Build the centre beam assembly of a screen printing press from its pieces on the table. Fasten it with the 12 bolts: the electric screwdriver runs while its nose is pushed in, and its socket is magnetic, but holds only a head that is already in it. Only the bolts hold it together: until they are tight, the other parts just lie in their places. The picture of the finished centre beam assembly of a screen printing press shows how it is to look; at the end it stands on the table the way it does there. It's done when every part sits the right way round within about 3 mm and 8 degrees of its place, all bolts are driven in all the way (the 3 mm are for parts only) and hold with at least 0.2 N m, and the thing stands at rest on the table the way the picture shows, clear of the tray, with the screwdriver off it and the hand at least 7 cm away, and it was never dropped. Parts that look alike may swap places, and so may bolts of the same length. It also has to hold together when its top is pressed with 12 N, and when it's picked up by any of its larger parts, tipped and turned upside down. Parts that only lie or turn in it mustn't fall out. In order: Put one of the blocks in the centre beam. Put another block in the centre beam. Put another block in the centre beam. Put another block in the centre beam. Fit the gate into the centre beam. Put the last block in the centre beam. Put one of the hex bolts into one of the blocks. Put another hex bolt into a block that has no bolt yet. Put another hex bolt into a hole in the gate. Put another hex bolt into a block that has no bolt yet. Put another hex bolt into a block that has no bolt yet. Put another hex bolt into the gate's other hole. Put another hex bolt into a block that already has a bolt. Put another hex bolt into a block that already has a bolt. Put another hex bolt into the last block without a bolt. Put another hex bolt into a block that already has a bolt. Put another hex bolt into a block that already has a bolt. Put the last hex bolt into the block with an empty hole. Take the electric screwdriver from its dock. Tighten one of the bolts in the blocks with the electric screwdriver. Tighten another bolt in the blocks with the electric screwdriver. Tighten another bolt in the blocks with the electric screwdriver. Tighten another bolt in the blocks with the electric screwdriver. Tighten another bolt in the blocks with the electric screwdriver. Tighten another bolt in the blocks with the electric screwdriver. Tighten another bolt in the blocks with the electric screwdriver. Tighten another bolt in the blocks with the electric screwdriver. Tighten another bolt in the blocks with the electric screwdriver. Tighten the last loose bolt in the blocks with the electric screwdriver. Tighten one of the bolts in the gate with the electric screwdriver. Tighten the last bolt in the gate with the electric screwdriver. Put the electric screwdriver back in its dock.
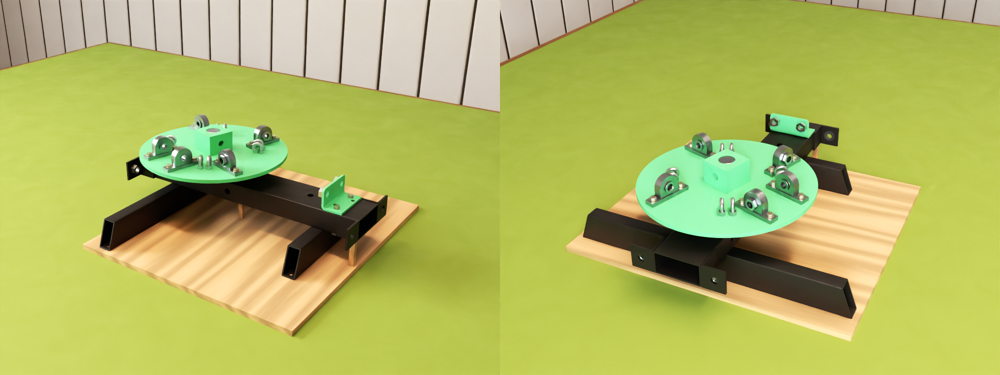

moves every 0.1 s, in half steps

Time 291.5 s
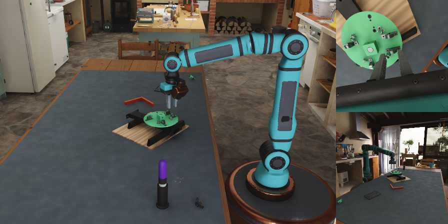C526 R507678637500600501583500556027

B509486500
B516476500
B522466500
B528458500
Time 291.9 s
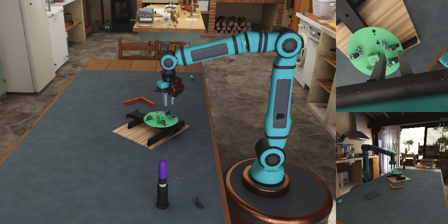C526 R501678647500600501583500556027

B532452500
B534448501
B535446501
B535446500
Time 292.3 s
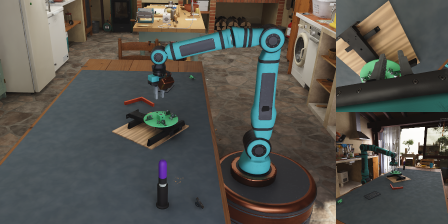C526 R488678669500600501583500556027

B534448500
B531453500
B526460500
B521468500
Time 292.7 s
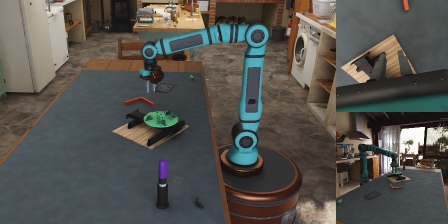C526 R476678690500600501583500556027

B514478500
B507489500
hold
hold
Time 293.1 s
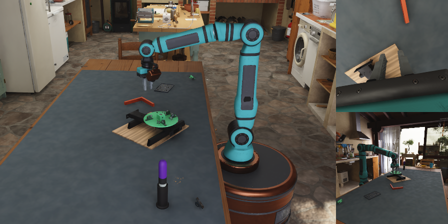C526 R472678696500600501583500556027

hold
hold
hold
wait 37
R503498502
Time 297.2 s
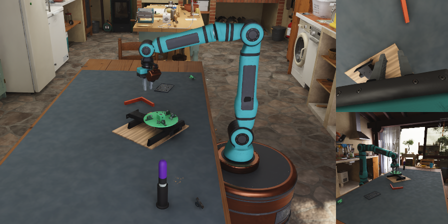C526 R472678696500600501583500556027

R507498514502504501500
R516496530503510502500
R524496550507518504500
R531498566510528507506
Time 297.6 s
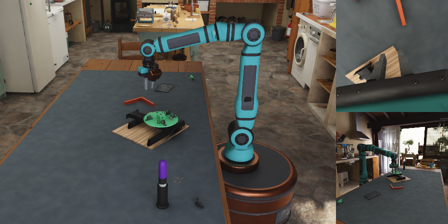C526 R474678700499600502585500552027

R539502582515536507500
R548504595517542507510
R554504609519544507500
R558508615519544506510
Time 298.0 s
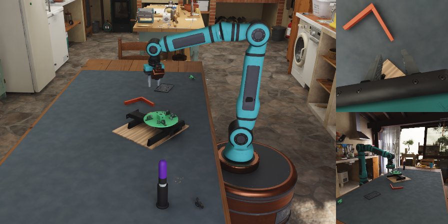C526 R481679715497599511594500533043

R558510619520546505500
R560512622520546503506
R560514625520546502500
R561514626520544501500
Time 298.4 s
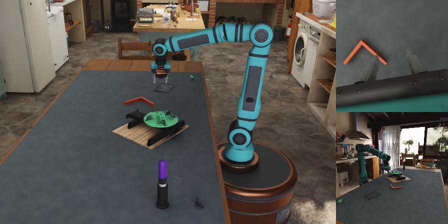C526 R490681734498598521600500508059

R561516625520544499500
R561516625520544498500
R560516625520544497500
R561514626520542496500
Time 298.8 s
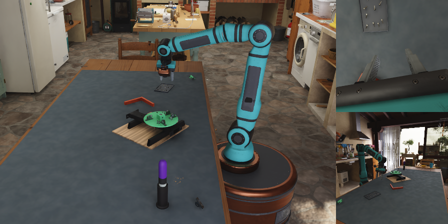C526 R499684755505595530599500483059

R561514625519542495500
R560516623519542493500
R562518623519542492500
R563518624518542491500
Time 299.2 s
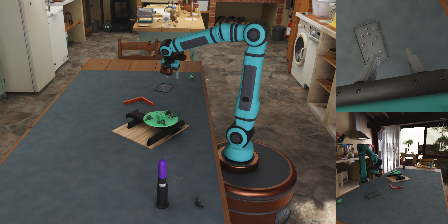C526 R509687775516592537592500460059

R563518625518542490500
R561520624518544491500
R560520622517544490500
R559522620515544487500
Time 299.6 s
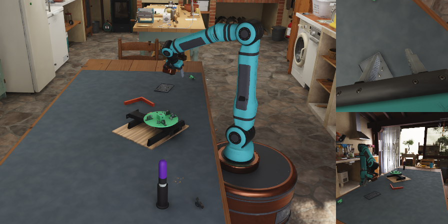C526 R518691795530587539579500439059

R558524622516544485500
R560526623515544484500
R559526622514544483500
R559526620515546484500
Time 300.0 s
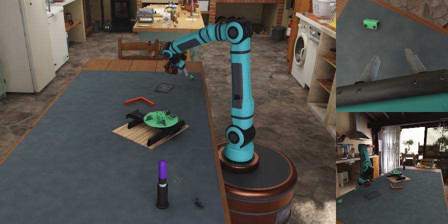C526 R528695815546581536562499421059

R557526616514546483500
R554528609511546483500
R547528597507542483500
R542528582505536485500
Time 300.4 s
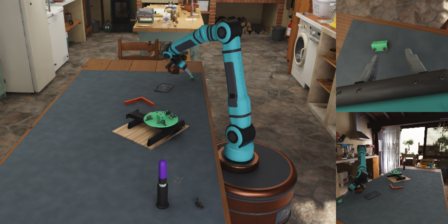C526 R536700834561575526540500408059

R535530561505524489500
R527530542503514492500
R518522523
hold
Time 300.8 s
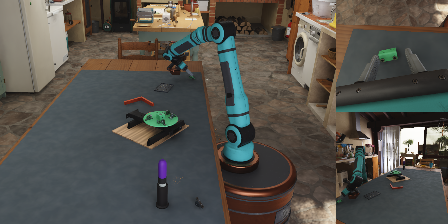C526 R541705842567571520529499404059

hold
hold
hold
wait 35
R502498499502500501503
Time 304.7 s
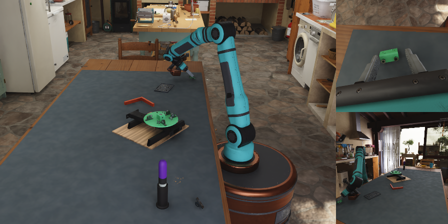C526 R541706843568571520529499404059

R501498502
R500500506502500501496
R500504513500502500500
R502508513
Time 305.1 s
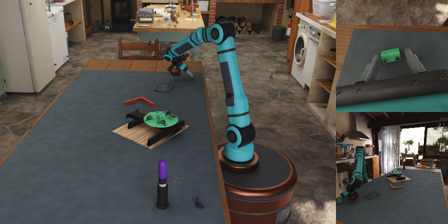C526 R541706844568571520529500404058

R503508509
R505508506
R506510502
R508512502
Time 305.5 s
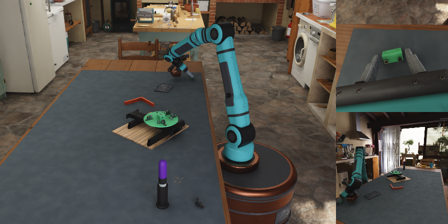C526 R542708845568571520528500404058

R506514500
R506512500
R504508499
hold
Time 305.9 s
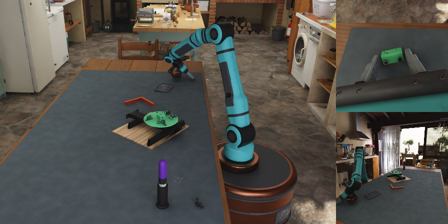C526 R543711846568571520528500404058

R502500499
hold
R502498499
R502498499500500500480
hold
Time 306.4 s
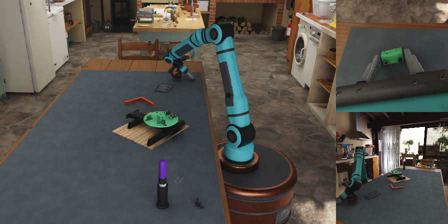C526 R543711846568571520528500404047

hold
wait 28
R501498498499500502508
R501488498499500504500
R501476498497500510500
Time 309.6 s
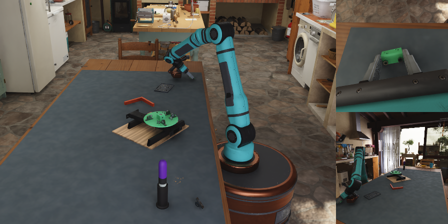C526 R543711846567571520528500404047

R501468498495500524500
R502468499491500539500
R502472499484500556508
R504476499480500567500
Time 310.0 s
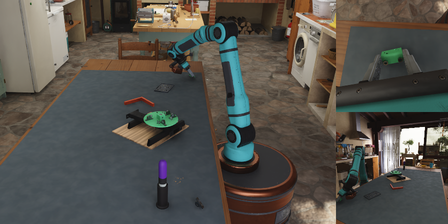C526 R543706846554583516528500404047

R502482499478500575500
R500484500480498577500
R500488500479498579500
R500490500479500579500
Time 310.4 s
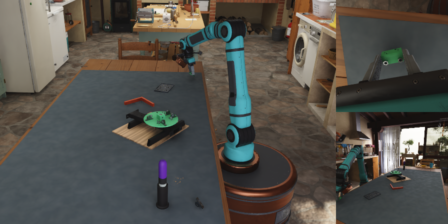C526 R543704846515599505529500404047

R502492499477500579500
R502494499476500580500
R500498500476500581500
R500502500478500581500
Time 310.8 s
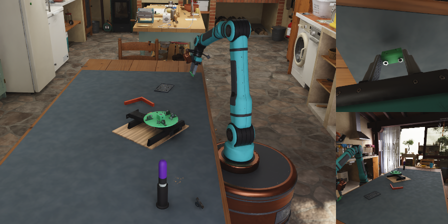C526 R543703846472596491529500404047

R500504500479500579500
R502508499478500575500
R502510499479500569500
R502514499482500559500
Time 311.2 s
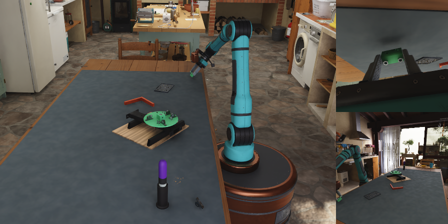C526 R543705846436574481529500404047

R502516501487500544500
R502522501491500529500
R502518499498500506500
R504512499504500487500
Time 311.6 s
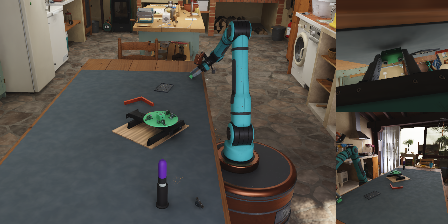C526 R543709846423559477529500404047

R507506498509500471500
R508504500511500464500
R508504500511500462500
R508502502513500462500
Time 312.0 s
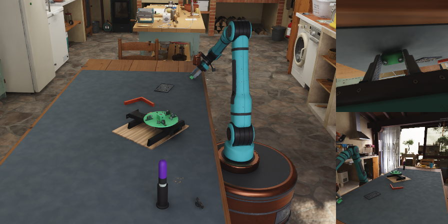C526 R544710846434572480529500404047

R508502502513500462500
R508502500514500460500
R508504500512500460500
R506504500512500460500
